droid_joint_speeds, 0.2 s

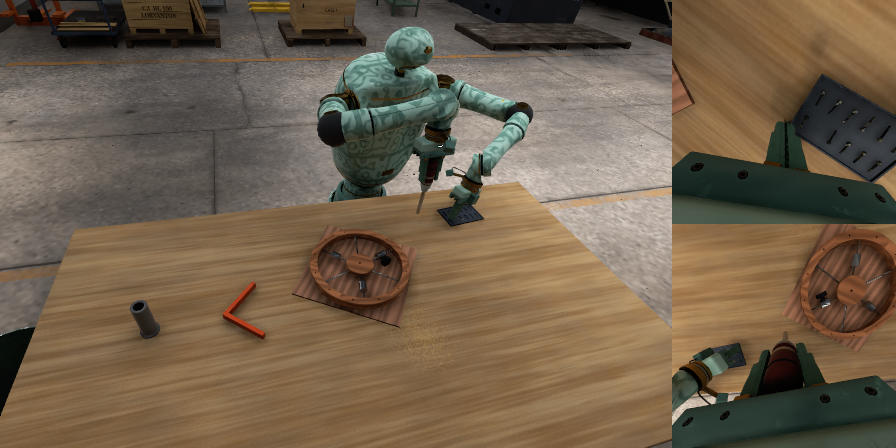R joints 122 36 -84 103 -123 127 33, 509 -153 1037, 10 -2 -99, -16 -99 0, 35. L joints 106 27 -107 102 -105 68 -120, 499 40 804, 0 -28 -96, -10 95 -28, 2. Torso joints 210. Base. Camera 1128 -873 1631, -62 41 -66, 50 86 6

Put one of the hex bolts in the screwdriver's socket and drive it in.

[0.00, 0.00, 0.00, 0.00, 0.00, 0.00, 0.00, 0.78, -0.42, 0.18, 0.41, 0.04, 0.08, -0.48, 0.90, 1.00, 0.000, 0.000, 0.000, 0.00]
